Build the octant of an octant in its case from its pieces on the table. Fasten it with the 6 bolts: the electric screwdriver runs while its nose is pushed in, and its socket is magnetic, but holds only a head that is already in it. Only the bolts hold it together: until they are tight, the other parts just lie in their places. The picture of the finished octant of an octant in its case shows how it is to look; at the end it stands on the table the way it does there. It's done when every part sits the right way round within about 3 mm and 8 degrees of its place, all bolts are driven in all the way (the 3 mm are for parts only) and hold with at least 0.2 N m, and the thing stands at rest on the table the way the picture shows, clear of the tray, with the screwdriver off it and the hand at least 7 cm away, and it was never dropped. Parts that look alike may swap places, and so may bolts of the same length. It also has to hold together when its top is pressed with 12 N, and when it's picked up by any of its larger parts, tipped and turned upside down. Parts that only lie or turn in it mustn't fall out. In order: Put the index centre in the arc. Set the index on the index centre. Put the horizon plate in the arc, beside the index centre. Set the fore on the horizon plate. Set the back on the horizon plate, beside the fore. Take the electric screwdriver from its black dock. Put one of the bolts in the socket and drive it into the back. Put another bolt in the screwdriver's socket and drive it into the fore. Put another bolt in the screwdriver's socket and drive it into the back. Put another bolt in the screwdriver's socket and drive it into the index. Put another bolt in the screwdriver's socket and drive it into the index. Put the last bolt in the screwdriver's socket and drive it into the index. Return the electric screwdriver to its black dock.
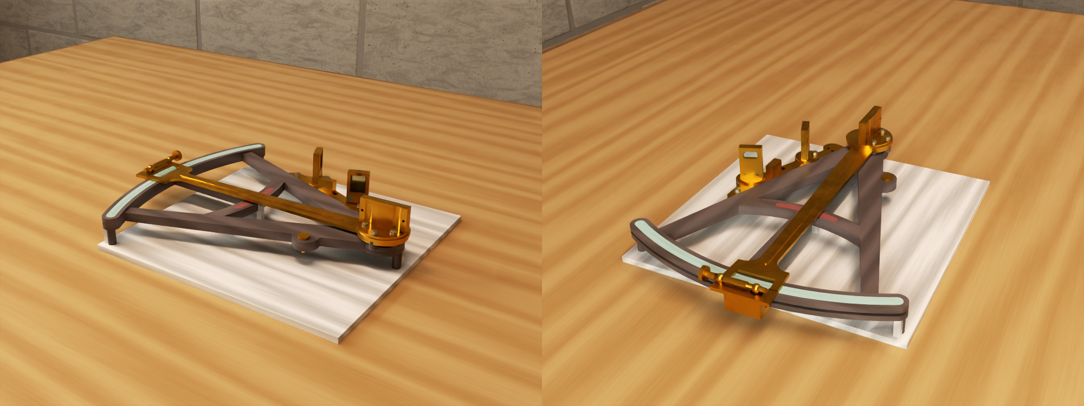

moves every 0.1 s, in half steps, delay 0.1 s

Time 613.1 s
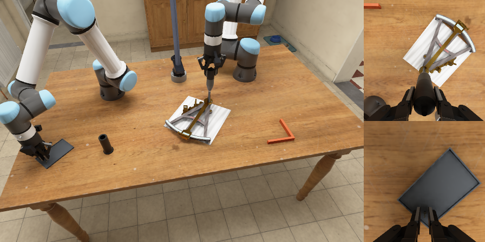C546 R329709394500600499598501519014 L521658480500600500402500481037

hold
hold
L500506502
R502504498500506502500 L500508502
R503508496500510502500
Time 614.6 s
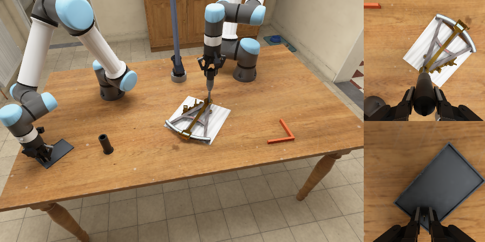C546 R329712394499600499599501515014 L521658480500600500402500481037

hold
hold
R500500500500500500486
L500506502
hold
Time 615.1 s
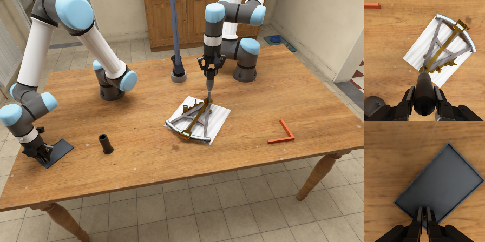C546 R329712394499600499599501515006 L521659480500600500402500481037

hold
L500506500
hold
hold
hold
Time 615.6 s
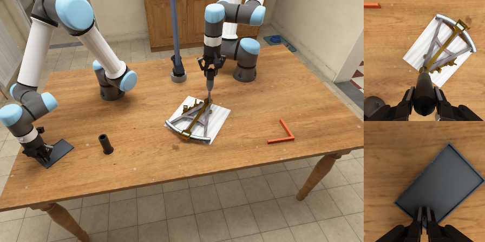C546 R329712394499600499599501515006 L521659480500600500402500481037

hold
L500506500
hold
R500496502 L500506500
R501492504
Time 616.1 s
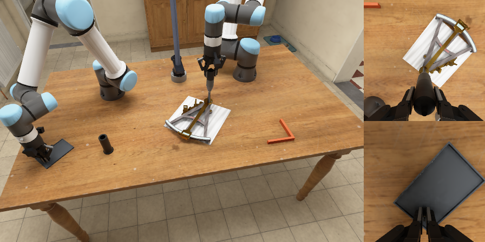C546 R329712394499600499599501515006 L521659480500600500402500481037

R502490512
R505492521
R507498521 L500506500
R506506519
R502508512
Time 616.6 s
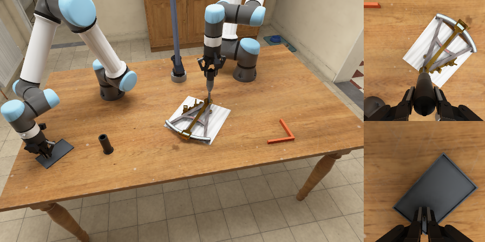C546 R331711398499600499599501515006 L521659480500600500402500481037

R501506504500500500514
R502504500500500500507
L500506502
hold
hold
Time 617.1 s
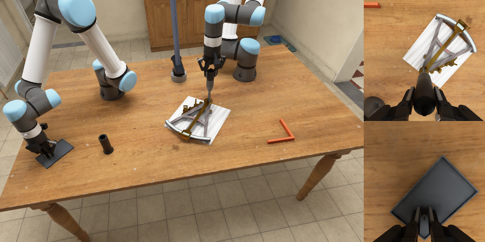C546 R331712399499600499599501515013 L521659480500600500402500481037

hold
L500506500
hold
hold
hold
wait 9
